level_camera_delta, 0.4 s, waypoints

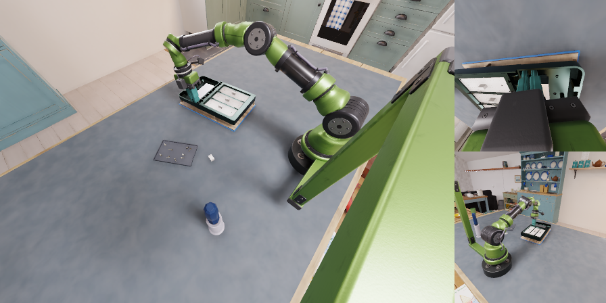R -143 485 594, 20 97 -11, -81 22 54, 6. Camera 533, 0 84 55, 100 0 0

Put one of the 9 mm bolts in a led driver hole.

R501501501500500500494
